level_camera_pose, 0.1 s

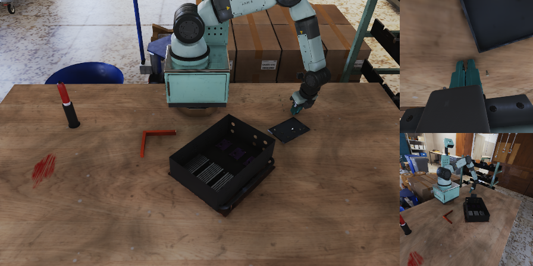R 415 881 1109, -13 95 29, -92 0 -39, 6. Camera 897, 0 67 74, 100 0 0
R604720527487595529408500461006

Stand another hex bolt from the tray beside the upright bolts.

R604720527487595529408500461021
